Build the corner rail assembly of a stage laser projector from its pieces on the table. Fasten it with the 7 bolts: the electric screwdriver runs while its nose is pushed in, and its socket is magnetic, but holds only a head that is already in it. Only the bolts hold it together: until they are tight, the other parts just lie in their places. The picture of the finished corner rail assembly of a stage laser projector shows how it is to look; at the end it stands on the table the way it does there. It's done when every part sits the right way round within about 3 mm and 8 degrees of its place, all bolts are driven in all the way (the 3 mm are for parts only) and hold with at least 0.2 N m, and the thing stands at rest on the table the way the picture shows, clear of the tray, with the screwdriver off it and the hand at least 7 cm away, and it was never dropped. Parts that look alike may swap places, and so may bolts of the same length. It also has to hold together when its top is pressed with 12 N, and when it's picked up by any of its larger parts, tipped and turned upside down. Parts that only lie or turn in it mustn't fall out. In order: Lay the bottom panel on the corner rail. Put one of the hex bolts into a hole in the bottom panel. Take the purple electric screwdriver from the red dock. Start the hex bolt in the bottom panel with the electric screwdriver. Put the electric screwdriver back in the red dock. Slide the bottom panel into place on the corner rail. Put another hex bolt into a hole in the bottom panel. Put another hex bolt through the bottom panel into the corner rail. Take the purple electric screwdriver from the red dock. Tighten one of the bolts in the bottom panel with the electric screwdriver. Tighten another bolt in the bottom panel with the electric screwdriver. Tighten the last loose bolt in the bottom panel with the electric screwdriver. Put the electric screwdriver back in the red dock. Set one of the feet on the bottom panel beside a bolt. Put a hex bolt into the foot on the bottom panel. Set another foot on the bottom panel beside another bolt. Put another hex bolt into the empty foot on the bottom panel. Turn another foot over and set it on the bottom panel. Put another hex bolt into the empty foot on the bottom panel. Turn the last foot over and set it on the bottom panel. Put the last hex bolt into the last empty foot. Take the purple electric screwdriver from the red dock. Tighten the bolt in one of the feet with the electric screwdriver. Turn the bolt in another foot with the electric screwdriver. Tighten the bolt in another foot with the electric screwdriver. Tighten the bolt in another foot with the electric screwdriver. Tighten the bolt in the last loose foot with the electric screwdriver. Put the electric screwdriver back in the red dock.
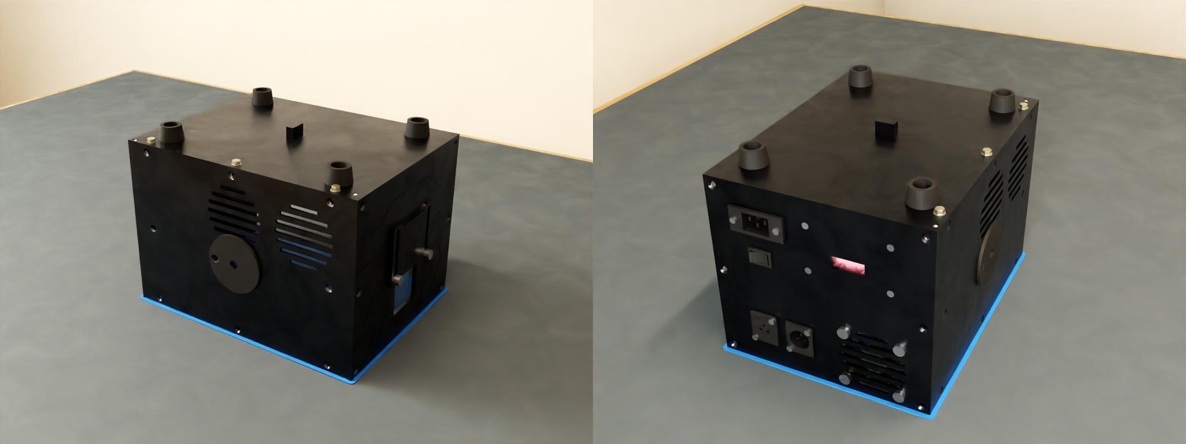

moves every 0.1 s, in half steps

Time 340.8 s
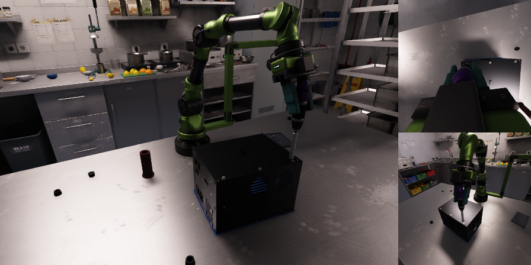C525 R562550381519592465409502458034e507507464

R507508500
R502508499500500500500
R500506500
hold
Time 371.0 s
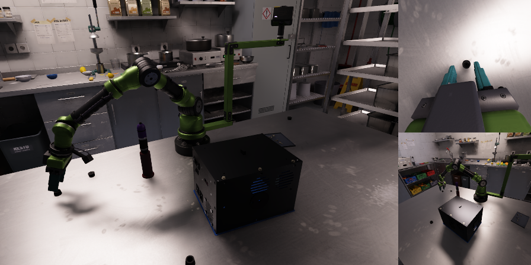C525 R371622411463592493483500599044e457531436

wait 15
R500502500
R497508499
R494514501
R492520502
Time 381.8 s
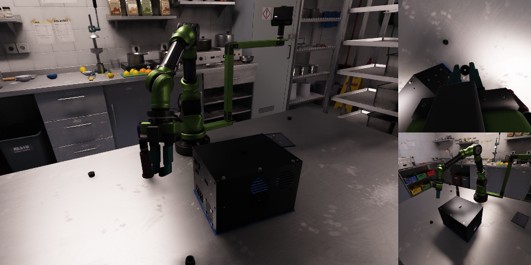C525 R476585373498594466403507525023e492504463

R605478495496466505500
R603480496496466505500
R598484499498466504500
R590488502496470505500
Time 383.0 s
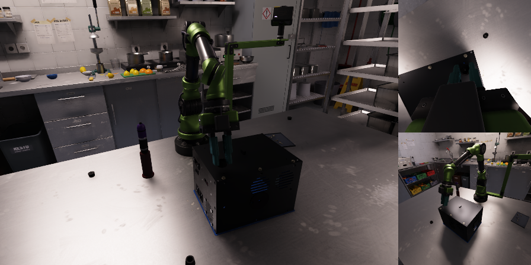C525 R513581374507593463402501482023e497503468

hold
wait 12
R500502500
R501508502
R501516502
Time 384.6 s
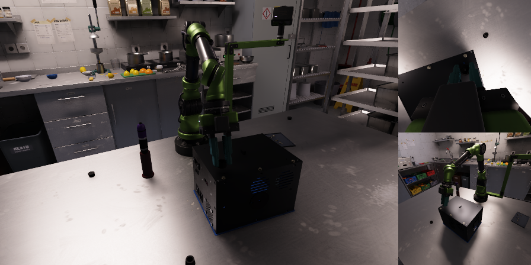C525 R513582374507593463402501483023e497503468

R501518502
R500514500
R500510500
R500506500
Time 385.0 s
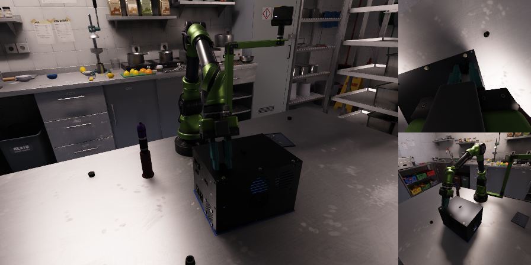C525 R513585374507593463402501483023e498504467

R500506500
hold
hold
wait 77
R500502500501500502515
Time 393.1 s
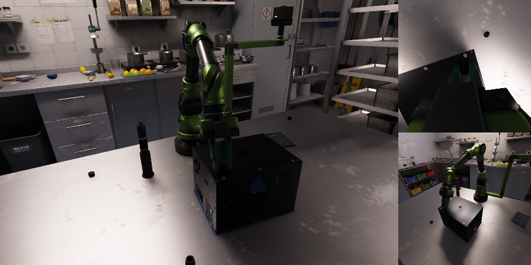C525 R513585374507592463402501483023e498504467

hold
R500502500500500500500
hold
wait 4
R500498500
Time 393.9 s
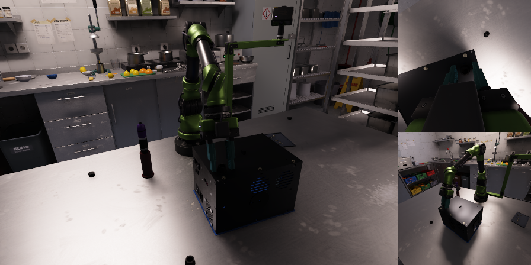C525 R513585374507593463402500483038e498504467

R501492502
R503484505500498500500
R508478514499492503500
R515476524500484507500
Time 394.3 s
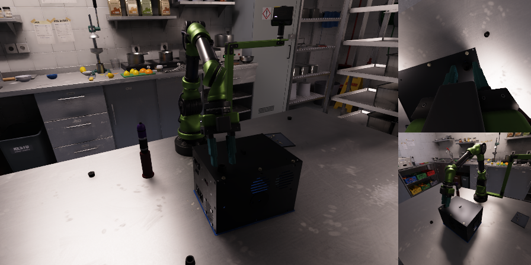C525 R514582376507593463402499479038e497503469

R525476537502472511500
R532478549502462515500
R537482557501454518500
R541488564503450520500
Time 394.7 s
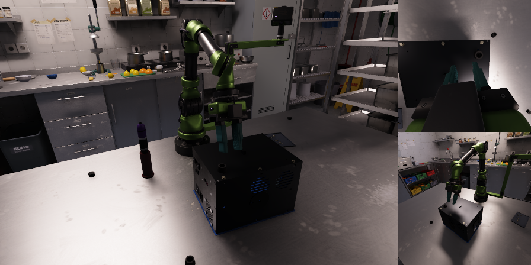C525 R521577387507594465413488451038e495501476

R540492567504448521500
R543496567505446520500
R544498569504444519500
R543500570503444517500
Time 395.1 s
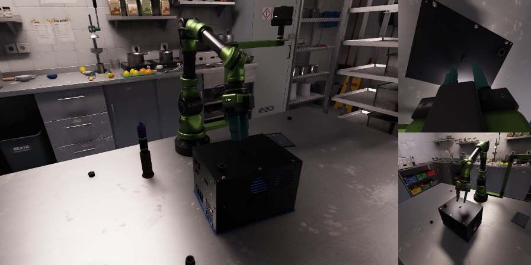C525 R529577400506595470438480425038e492500484

R544502569503444517500
R544504569503446517500
R544506569503444517500
R545506571505444516500
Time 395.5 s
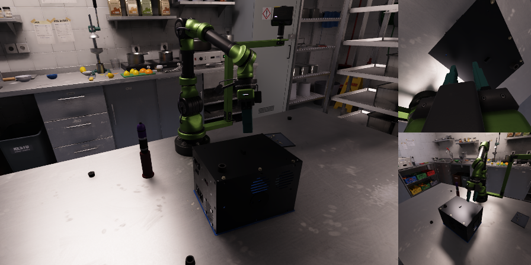C525 R539578417505596474482475405038e490500489

R545508571505444516500
R544508572505444516500
R544510572504444514500
R544512569503444512500
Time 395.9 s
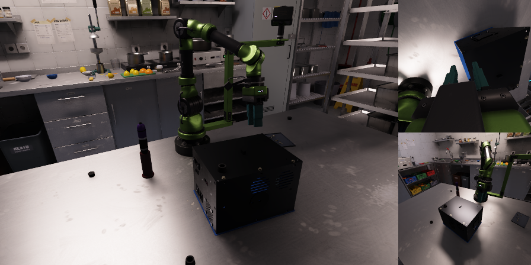C525 R548579432504597478525478406038e489500492

R544514569505444511500
R544514569506444513500
R545516571505444511500
R545518571505444511500
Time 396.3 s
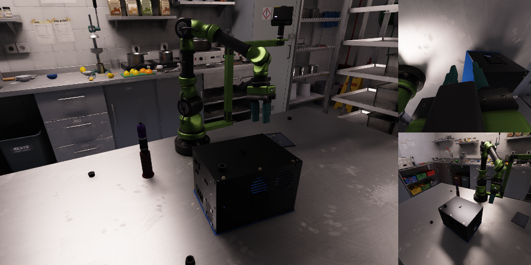C525 R557583447504598482563484424038e490500491

R544520569505444511500
R544520569505444509500
R544520569505444509500
R544522569505444509500
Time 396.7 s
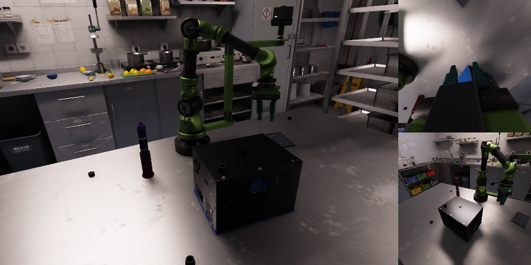C525 R567587462502599487589492456038e495500488

R543526567504444507500
R543528567506444506500
R543530567506442506500
R543532567506442506500
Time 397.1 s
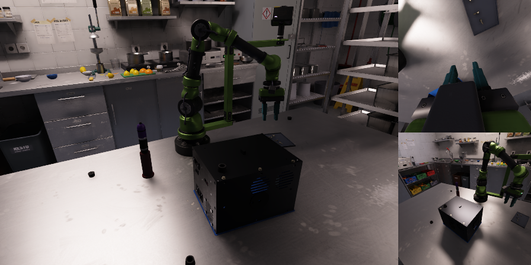C525 R576593477502600491600498496038e504501485

R540536567505444504500
R541540564505444504500
R540544562505444504500
R540548562507444503500e560522494
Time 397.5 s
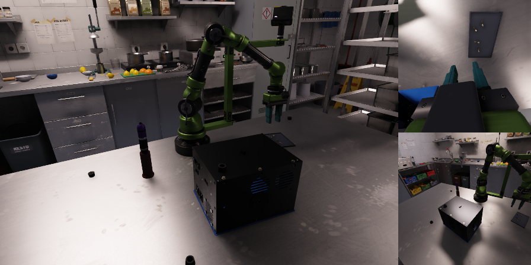C525 R584602491501600495593501537038e516505482

R536552560507446503500
R533556555505448501500
R528558546504454500500
R523554538504462500500
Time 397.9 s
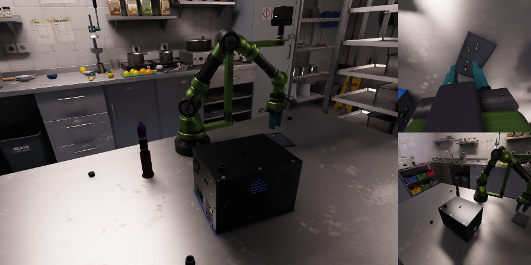C525 R591614502500600499573501568038e529511481

R518546526503474501500
R513536518503484501500
R507524512502490499500
R504514507
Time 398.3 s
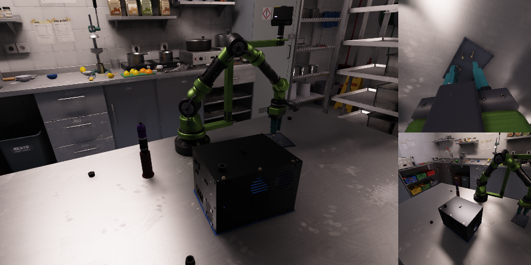C525 R593621506500600500565500576038e536516481

hold
R500502500
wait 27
R500500500500500500474
R500502500
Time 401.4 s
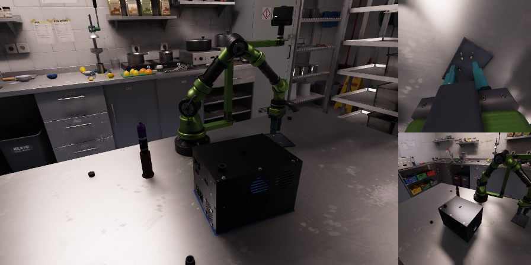C525 R593622506500600500565500576038e536516481

R500508500
R499516498500498500500
R498522497500496500500
R499524494
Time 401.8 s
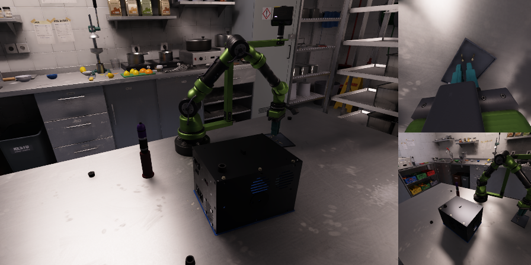C525 R593625505500600500564500577012e538517481

R499524494500498500500
R498522497
R500516500
R500512500
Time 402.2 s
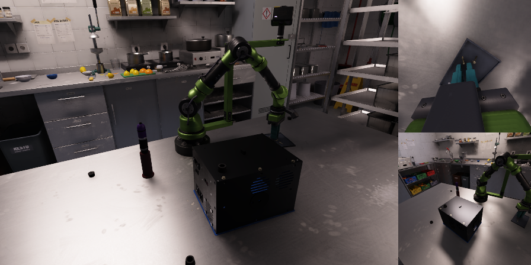C525 R593629505500600500563500578012e540519480

R500510500
R500510500
hold
R500504500
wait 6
R500504500500500500497
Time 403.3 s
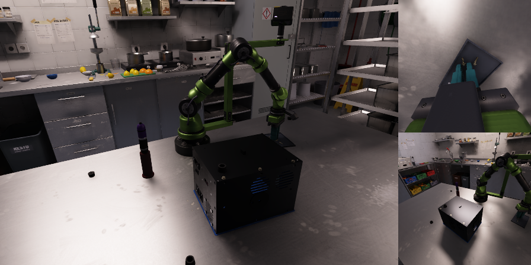C525 R593631505500600500563500577012e541520480

hold
R500504500500500500508
R501504502500498500497
hold
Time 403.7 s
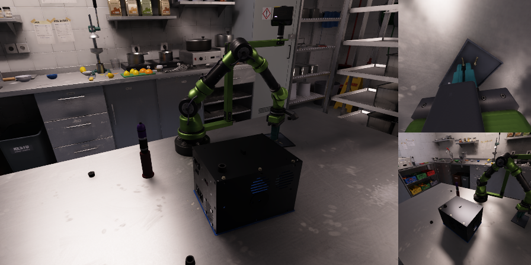C525 R593631504500600500563500578008e541520480

hold
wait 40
R500502500
hold
R500496500
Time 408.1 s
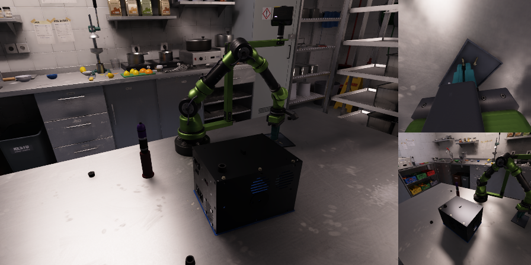C525 R593631505500600500563500578007e541520480

R499486498500502500500
R499470494500506500500
R497454488501512502500
R495440480502520503500
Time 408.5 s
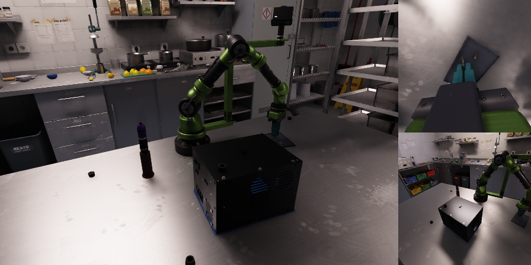C525 R592623503499600500568500574007e538517480

R491430470501530506500
R486426462502540508500
R483426457505546511500
R478434452504552514500
